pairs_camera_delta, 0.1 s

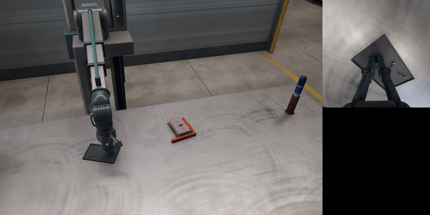R -236 202 1152, -1 78 62, -70 44 -56, 6. Base. Camera 888, 1 -79 -62

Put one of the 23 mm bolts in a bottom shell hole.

position x=+1 y=-14 z=-10 rotation rx=+0.0 ry=-0.2 rz=-0.2 grip=-6 | base forward=+0 left=+0 turn_left=+0.0
